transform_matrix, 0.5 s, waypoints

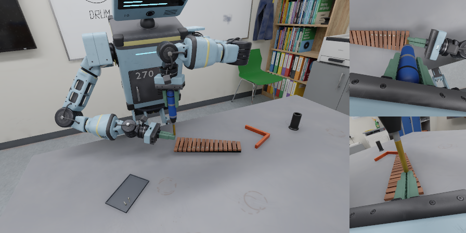R 379 -4 86, 49 86 -15, 87 -50 0, 2. L 386 3 256, -1 1 -100, -57 -82 0, 33. Base. Camera 1058 -186 585, -84 25 -49, 32 95 -7
right matrix: 0.079 0.867 0.492 0.379 0.127 -0.498 0.858 -0.004 0.989 -0.005 -0.149 0.086; gripper: 0.002
left matrix: 0.824 -0.567 -0.007 0.386 -0.567 -0.824 0.009 0.003 -0.010 -0.003 -1.000 0.256; gripper: 0.033
base: 0.000 0.000 0.000

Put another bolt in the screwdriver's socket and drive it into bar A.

right matrix: 0.073 0.868 0.491 0.379 0.119 -0.497 0.860 -0.003 0.990 -0.004 -0.140 0.088; gripper: 0.000
left matrix: 0.822 -0.569 -0.005 0.386 -0.569 -0.822 0.001 0.003 -0.005 0.002 -1.000 0.261; gripper: 0.020
